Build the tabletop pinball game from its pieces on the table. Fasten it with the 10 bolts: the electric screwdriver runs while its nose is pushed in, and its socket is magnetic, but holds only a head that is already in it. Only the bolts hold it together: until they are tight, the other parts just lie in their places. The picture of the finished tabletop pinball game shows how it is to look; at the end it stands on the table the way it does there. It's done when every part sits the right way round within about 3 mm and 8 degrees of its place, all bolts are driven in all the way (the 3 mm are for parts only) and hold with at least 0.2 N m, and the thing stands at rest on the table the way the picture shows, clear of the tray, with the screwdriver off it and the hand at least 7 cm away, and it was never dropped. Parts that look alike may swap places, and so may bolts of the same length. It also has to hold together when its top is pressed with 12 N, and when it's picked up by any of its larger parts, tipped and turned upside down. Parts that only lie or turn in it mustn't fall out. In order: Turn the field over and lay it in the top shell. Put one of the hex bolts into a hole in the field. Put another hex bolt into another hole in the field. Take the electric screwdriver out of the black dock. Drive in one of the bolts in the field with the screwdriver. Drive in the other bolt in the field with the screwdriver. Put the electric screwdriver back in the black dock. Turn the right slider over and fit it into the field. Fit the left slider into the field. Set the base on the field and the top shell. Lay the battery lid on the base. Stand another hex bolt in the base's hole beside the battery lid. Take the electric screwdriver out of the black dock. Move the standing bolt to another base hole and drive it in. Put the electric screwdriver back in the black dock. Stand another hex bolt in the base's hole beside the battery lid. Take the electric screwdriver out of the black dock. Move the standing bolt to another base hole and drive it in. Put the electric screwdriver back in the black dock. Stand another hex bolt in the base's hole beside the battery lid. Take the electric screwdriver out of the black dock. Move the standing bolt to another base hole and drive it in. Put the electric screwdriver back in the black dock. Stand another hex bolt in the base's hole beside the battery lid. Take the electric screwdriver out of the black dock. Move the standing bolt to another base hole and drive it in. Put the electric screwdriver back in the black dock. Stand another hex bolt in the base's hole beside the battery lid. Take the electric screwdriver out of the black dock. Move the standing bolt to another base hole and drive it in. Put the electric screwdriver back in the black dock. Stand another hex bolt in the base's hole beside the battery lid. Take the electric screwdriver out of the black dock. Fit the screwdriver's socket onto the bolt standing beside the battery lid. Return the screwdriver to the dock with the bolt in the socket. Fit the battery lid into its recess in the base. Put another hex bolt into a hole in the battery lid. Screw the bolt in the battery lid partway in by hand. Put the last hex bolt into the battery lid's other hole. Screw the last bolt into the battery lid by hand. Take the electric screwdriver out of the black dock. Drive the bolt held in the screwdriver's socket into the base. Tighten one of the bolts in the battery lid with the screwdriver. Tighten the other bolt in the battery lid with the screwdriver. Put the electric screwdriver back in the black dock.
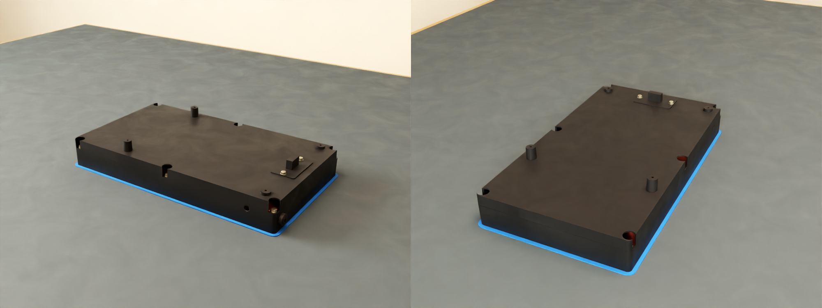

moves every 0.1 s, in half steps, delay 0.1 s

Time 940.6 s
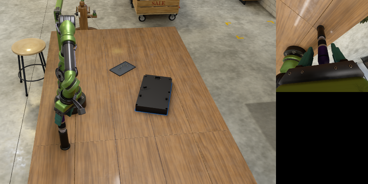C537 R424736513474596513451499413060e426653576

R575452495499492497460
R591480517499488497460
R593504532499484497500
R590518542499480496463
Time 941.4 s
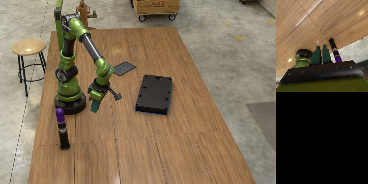C537 R460730522476597506471499404010e430653580

R573522568499480496500
R568520575500480494500
R561516583500478494500
R557512590500478494500
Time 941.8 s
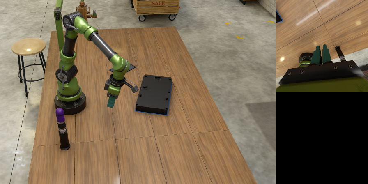C537 R476735537479598502486499401010e432653583

R553510591501480496500
R551510590501480496500
R548510591502480494500
R546508593502480494500
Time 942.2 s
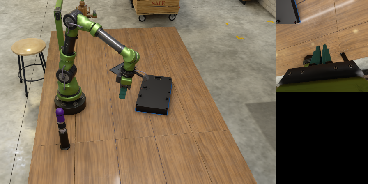C537 R488737557482598499502499400010e432652587

R537506594502478494500
R527506597502478494500
R513504601501480496500
R502502604501480496500
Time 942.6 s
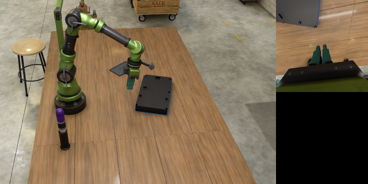C537 R496739578486599497519500402010e433652590

R494500603502478494500
R492498603502478494500
R493500601502480494500
R493504601503480497500
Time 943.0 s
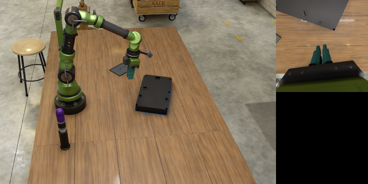C537 R495739601491599496534499406010e430652593

R494508601503480497500
R498512602503480497500
R501518601503482497500
R501524601503484497500
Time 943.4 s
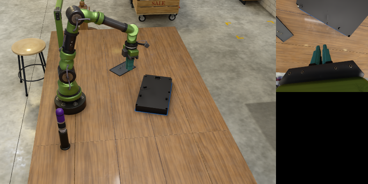C537 R494741624494600496548500412010e432652597

R498526602503484497500
R496526602503484497500
R493532601503484497500
R489540597503486497500
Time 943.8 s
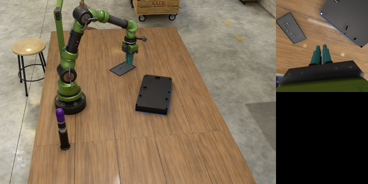C537 R493746646496600497559500419010e440656605

R486546594503488497500e537528541
R486552590503488497500
R485554586503488497500e518532562
R485550584503490499500e501532574
